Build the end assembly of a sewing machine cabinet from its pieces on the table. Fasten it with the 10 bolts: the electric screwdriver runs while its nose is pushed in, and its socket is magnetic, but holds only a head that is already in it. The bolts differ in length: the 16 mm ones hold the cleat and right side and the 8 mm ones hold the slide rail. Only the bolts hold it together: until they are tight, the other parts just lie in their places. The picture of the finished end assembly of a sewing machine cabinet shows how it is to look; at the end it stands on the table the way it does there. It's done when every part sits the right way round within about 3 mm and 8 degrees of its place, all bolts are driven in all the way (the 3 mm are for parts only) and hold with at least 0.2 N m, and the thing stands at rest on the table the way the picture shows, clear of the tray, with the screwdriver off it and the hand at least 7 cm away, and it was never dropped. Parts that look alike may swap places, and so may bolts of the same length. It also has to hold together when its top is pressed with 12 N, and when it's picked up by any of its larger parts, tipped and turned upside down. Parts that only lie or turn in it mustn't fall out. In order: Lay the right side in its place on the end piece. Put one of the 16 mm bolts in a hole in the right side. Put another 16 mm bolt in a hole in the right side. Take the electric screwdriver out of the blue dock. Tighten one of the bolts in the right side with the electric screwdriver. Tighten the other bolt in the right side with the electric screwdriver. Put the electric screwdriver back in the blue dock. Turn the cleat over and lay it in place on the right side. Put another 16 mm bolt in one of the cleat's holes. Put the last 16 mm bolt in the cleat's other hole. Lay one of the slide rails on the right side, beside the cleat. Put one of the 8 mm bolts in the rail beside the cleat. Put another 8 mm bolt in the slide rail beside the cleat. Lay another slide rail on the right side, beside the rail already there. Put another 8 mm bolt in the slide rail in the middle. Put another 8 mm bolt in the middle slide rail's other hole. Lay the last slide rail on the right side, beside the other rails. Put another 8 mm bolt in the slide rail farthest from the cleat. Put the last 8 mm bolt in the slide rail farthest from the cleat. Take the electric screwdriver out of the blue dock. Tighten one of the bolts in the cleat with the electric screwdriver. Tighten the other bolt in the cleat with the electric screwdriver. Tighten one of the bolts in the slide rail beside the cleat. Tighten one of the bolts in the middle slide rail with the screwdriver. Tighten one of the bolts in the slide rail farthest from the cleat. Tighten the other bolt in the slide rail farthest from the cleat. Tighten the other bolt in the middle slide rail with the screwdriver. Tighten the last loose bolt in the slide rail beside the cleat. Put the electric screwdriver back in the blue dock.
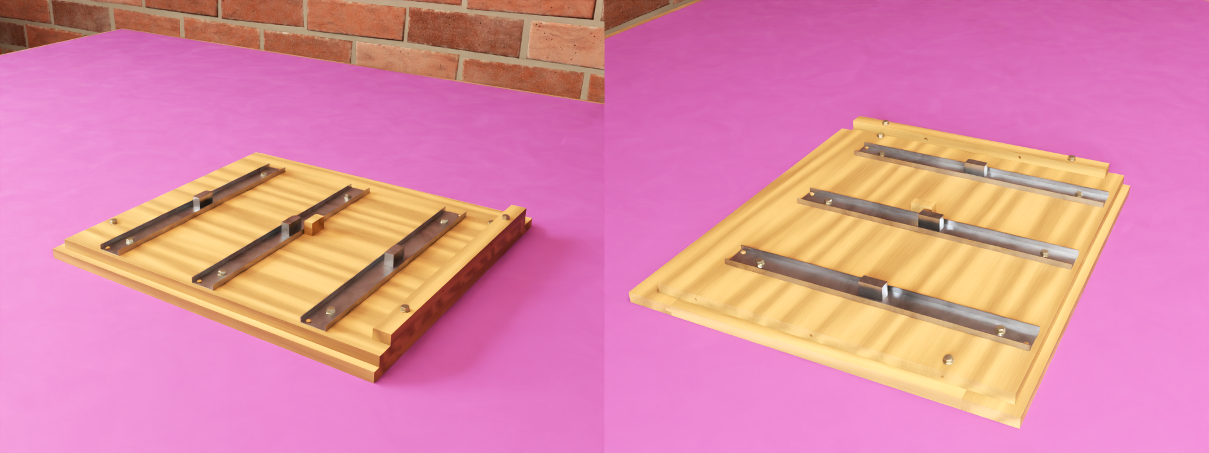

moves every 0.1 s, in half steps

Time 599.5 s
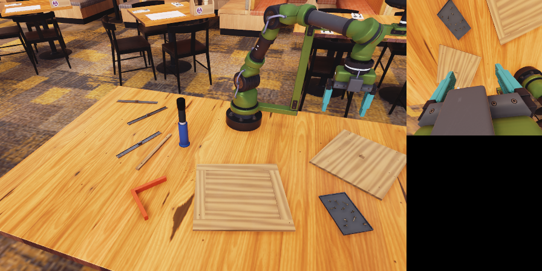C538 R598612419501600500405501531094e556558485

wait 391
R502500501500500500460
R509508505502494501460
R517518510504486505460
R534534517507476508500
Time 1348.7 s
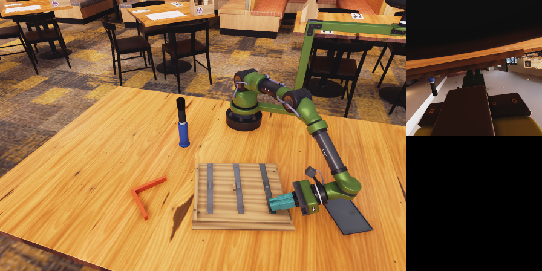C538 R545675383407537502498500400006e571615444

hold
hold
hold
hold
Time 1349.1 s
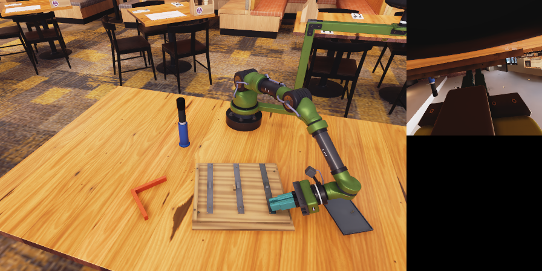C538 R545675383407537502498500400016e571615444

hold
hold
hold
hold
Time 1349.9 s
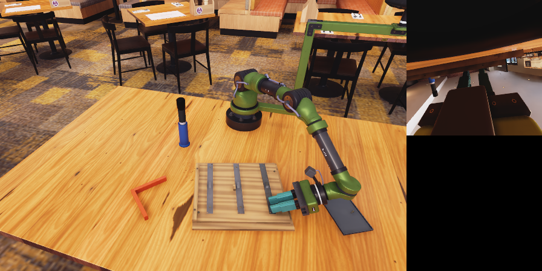C538 R545675383407537502498500400022e571615444

hold
hold
hold
hold
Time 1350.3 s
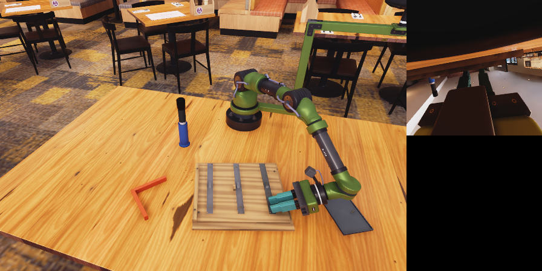C538 R545675383407537502498500400022e571615444

hold
hold
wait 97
R500498500
R500494500
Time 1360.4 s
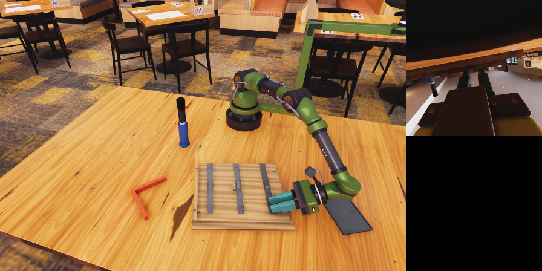C538 R545675383407537502498500400022e571615444

R503486499
R504480500497502498500
R512476500487506495500
R519476499477508492500
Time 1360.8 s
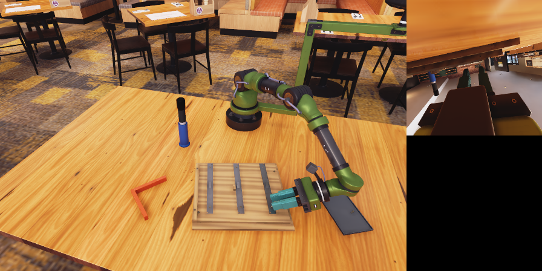C538 R546671383408539502496496400022e571612444

R531480499466512487500
R540488498456518484500
R545492498450524483500
R548494497448526482500
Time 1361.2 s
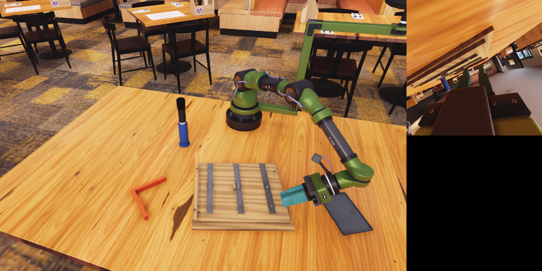C538 R554668382413549500482467407022e572608446

R548496497449526480500
R548496497450528478500
R548498497451530477500
R548498497453532478500
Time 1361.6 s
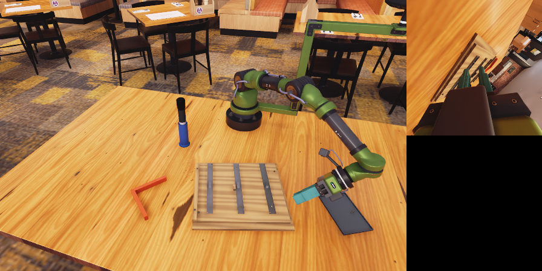C538 R564667382421561497457442431022e573606447

R546500496455534479500
R546502496456534477500
R546504496457536478500
R546504496458538476500e495498497
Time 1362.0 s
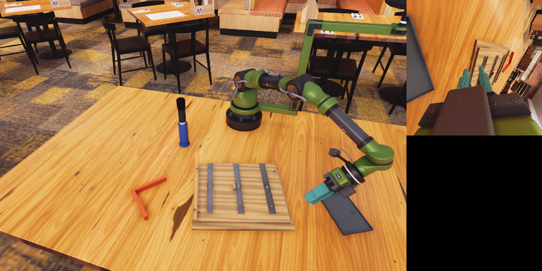C538 R574667381431572494434433466022e574605447

R547506499461540475500
R545506498461542475500
R547508499463542476500
R547508499466544476500
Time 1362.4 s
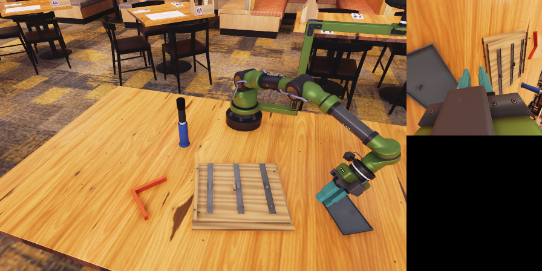C538 R584669381442581492418443507022e573605447

R545510498467544474500
R545512498469546473500
R544512500471548474500
R546512501474548473500
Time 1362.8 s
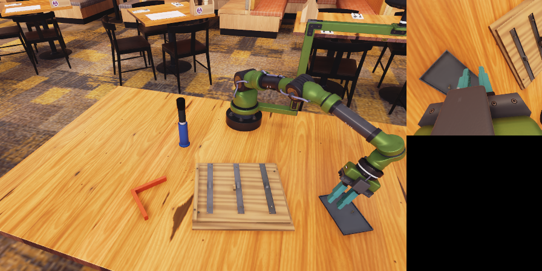C538 R594671381455589490419464546022e573606447

R545512498474548473500
R546512496476550473500
R544514495480548475500
R540512495483544477500
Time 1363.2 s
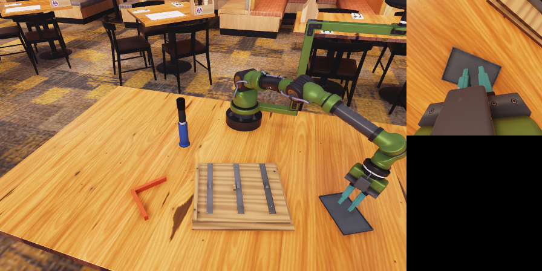C538 R603674380468594488437489577022e574607447

R531510495488534481500
R521506496491522488500
R513504498495512493500
hold
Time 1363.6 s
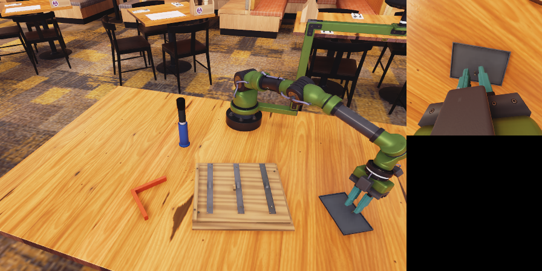C538 R608675380476596486452500587022e574608447

hold
R500500500
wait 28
R500504500
R500510500
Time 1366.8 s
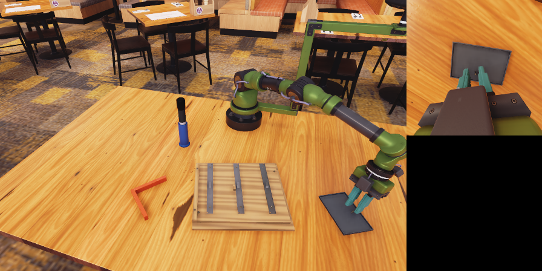C538 R608676379476596486452501588022e574608447

R500518500
R500524500
R500524500
R500520500
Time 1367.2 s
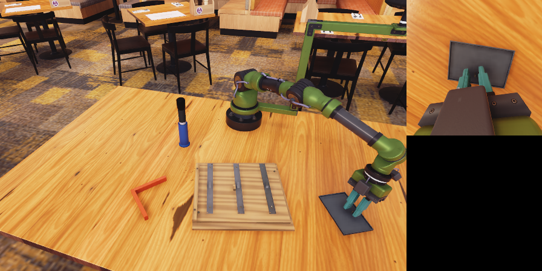C538 R608680379476596486452500588022e574610446

R500512500
hold
hold
R500502500500498500478
hold
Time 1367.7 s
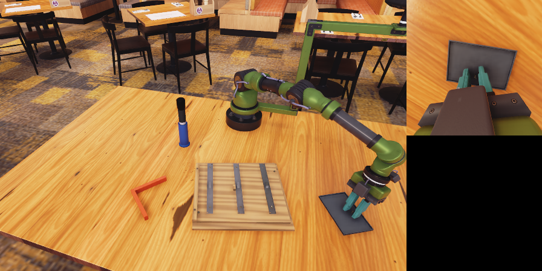C538 R609681379476596486451501587022e574610446

hold
hold
hold
hold
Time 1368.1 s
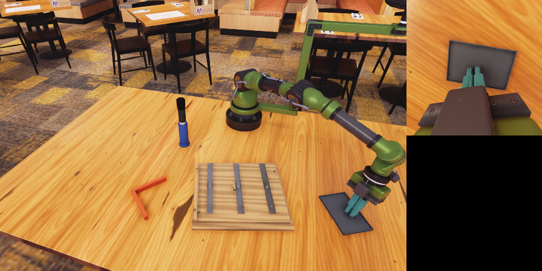C538 R608681379476596486451500587006e574610446

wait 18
R500498500
R500492500e492498498
R498484499500498500500
R496478500500492500500
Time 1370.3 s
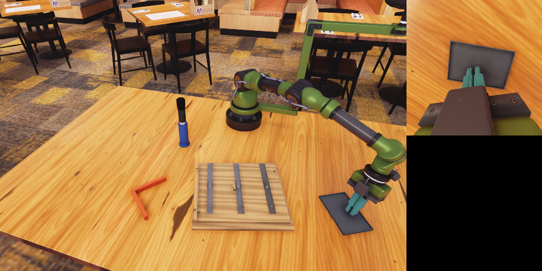C538 R608679379476596486450500587006e573610446

R494478499500482500500
R490482497500470500500
R484490496500458500500
R481498496500452500500
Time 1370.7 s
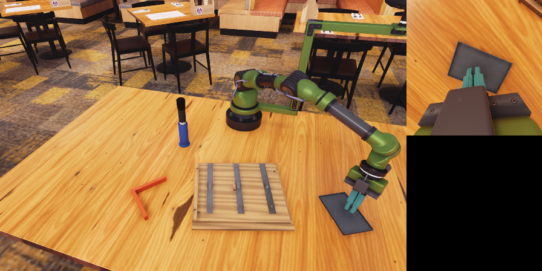C538 R606676379480596480430501571006e568602446

R483508497500454500500
R487516499500462500500
R491520499500476500500
R494518499500488500500
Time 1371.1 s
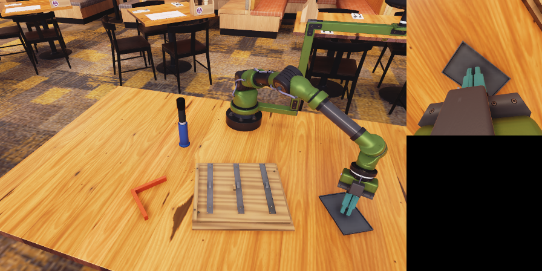C538 R603680378486596476415501553006e561598445

R498514499500494500500
R498510499
hold
hold
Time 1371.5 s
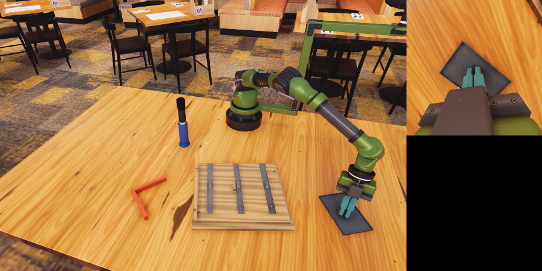C538 R603681378486596476414501551006e561599445

hold
hold
R502500501500500500516
hold
R500500500
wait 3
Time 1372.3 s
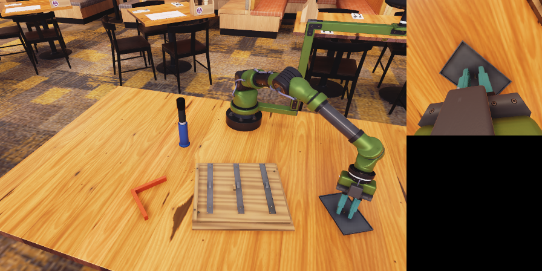C538 R603681378486596476414501551022e561599445

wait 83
R501500503501500498500
R503500506504500498500
R509498512510500494500
R514500520518500489500
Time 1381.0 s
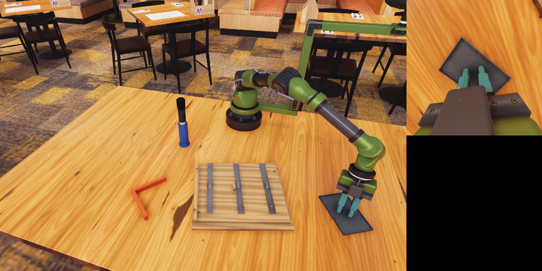C538 R604681380489597480414501551022e560599445

R511502520518500489500
R511502518514500492500
R506504510510500494500
R501504505
